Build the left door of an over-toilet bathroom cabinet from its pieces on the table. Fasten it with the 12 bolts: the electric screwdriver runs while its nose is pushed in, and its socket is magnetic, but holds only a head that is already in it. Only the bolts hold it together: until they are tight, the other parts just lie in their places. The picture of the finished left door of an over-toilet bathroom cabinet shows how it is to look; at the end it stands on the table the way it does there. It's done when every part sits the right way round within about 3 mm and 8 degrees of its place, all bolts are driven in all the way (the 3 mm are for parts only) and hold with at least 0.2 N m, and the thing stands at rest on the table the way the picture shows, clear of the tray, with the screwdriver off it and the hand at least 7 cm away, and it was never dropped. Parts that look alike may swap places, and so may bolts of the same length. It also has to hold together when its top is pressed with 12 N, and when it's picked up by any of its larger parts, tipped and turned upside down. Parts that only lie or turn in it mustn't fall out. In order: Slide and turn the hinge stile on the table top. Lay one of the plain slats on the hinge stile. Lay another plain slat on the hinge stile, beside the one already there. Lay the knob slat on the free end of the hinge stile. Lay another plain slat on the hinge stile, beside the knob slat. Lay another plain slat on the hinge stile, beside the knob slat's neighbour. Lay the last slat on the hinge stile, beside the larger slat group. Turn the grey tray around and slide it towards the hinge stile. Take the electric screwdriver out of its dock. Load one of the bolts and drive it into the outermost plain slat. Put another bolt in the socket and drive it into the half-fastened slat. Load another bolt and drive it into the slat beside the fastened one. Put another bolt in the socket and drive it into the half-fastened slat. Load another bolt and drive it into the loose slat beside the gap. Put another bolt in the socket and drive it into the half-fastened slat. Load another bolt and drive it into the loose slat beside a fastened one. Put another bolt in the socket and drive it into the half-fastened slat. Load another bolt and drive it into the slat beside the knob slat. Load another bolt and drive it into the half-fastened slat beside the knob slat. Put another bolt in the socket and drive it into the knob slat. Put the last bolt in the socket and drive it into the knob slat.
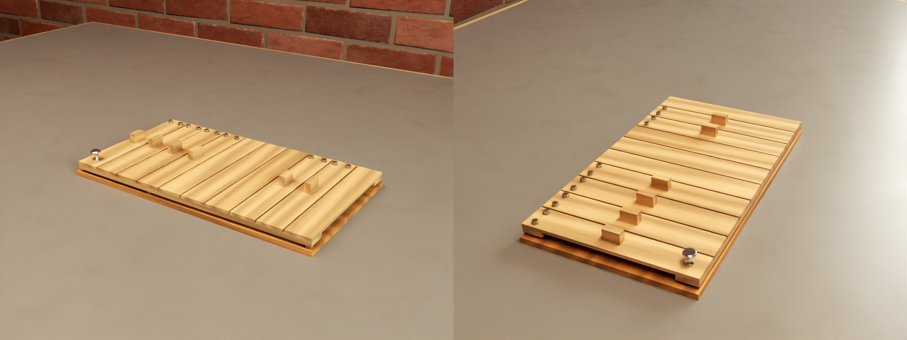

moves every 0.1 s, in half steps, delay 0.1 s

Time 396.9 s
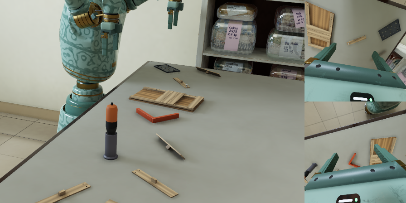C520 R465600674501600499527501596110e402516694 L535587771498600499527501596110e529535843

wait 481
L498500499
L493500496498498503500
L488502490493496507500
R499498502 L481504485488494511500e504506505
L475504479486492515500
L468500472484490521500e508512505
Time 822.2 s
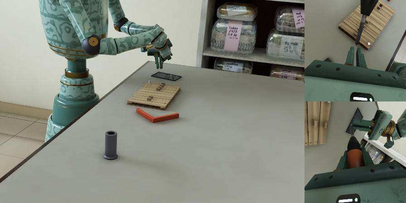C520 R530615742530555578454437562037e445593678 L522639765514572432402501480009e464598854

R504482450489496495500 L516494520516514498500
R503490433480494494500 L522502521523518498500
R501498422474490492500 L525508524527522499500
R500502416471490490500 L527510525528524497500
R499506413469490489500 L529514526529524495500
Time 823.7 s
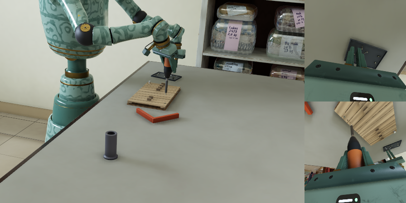C520 R531618682533588533430499571037e442578655 L542653785499600492408502540009e492587839

R497520501498500499500 L509510508508506498500
hold
hold
hold
hold
hold
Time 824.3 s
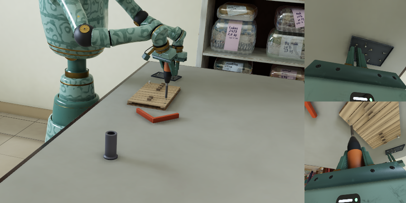C520 R531622682534588532430501571037e441580656 L544655787500600497410501543009e493587837

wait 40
L499500502
R500500500 L501504503
R501502503 L501508503
R501504503 L499510502500498500500
R499504502 L498510503
R499504502 L499508502
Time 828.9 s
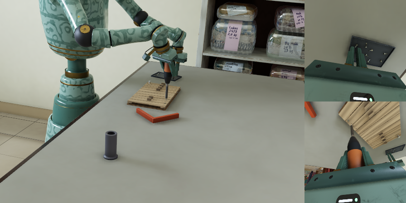C520 R531623682534588533430501571037e442580656 L544657787500600497410501543009e493587837

L502508501
R500500500 L501508503
R500498500 L499508502499498497500
L497508501
L497506501500500500500
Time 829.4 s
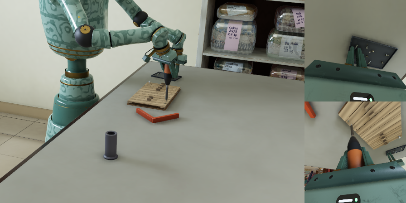C520 R532624682534588532430501571037e442580657 L544659787500600497409502542009e492588836

L499504502
L501504503
L499506502
L498506499
L500498500
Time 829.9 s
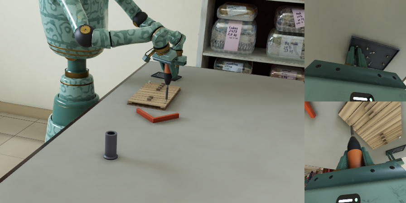C520 R532624682534588532430501571037e442580657 L544661788500600498409501542009e492588836

L498498499
hold
hold
hold
hold
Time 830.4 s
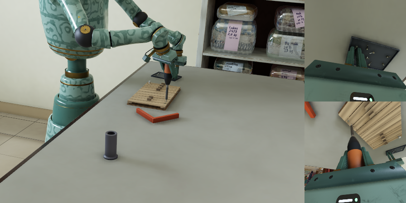C520 R532624682534588532430501571037e442580657 L544661788500600497409501542009e492588836

L500500500500500500497
hold
L497498501
hold
hold
